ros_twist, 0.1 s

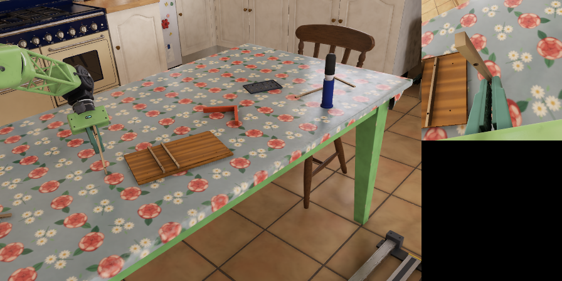R 1012 76 70, -48 -52 -71, -73 68 0, 4. Base. Camera 230 -563 633, 81 30 -50, 31 -95 -7

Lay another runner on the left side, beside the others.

twist: {linear: {x: -0.001, y: 0.005, z: 0.025}, angular: {x: 0.00, y: 0.00, z: 0.00}}
gripper: {position: 0.000}
cmd_vel: {linear: {x: 0.000, y: 0.000}, angular: {z: 0.00}}
